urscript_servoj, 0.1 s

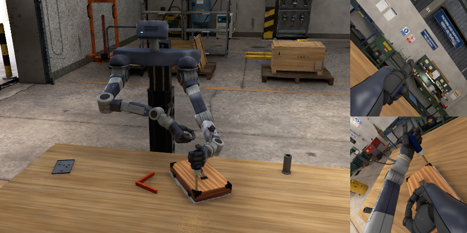R joints -7 73 -89 69 59 -24 111, 464 313 202, -31 88 -35, 92 19 -35, 0, tips 18 40 106, 20 50 107, 7 45 63, -10 43 56, -22 42 51. L joints 31 54 -27 31 132 -43 -23, 764 302 246, 50 -86 8, -85 -50 -12, 0, tips 64 -96 79, 22 -42 78, 5 -39 76, -11 -38 75, -29 -48 77. Torso joints 553. Base. Camera 2122 531 946, -92 -18 -35, -19 98 -1
servoj([-0.1257, 1.2707, -1.5539, 1.1965, 1.0358, -0.4233, 1.9320]) # right
rq_move(255) # right
set_thumb([0.018, 0.040, 0.106]) # right
set_index([0.020, 0.050, 0.107]) # right
set_middle([0.007, 0.045, 0.063]) # right
set_ring([-0.010, 0.043, 0.056]) # right
set_little([-0.022, 0.042, 0.051]) # right
servoj([0.5442, 0.9502, -0.4728, 0.5364, 2.3047, -0.7542, -0.3988]) # left
rq_move(255) # left
set_thumb([0.064, -0.096, 0.079]) # left
set_index([0.022, -0.042, 0.078]) # left
set_middle([0.005, -0.039, 0.076]) # left
set_ring([-0.011, -0.038, 0.075]) # left
set_little([-0.029, -0.048, 0.077]) # left
set_torso([0.553])
set_base([0.000, 0.000, 0.0000])

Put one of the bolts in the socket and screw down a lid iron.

servoj([-0.1275, 1.2716, -1.5545, 1.1931, 1.0405, -0.4224, 1.9289]) # right
set_thumb([0.018, 0.043, 0.104]) # right
set_index([0.020, 0.046, 0.105]) # right
set_ring([-0.010, 0.044, 0.056]) # right
set_little([-0.021, 0.042, 0.051]) # right
servoj([0.5391, 0.9523, -0.4686, 0.5185, 2.3059, -0.7582, -0.4082]) # left
set_index([0.022, -0.043, 0.072]) # left
set_middle([0.005, -0.040, 0.070]) # left
set_ring([-0.011, -0.039, 0.070]) # left
set_little([-0.029, -0.047, 0.075]) # left
set_base([0.000, 0.000, -0.0002])
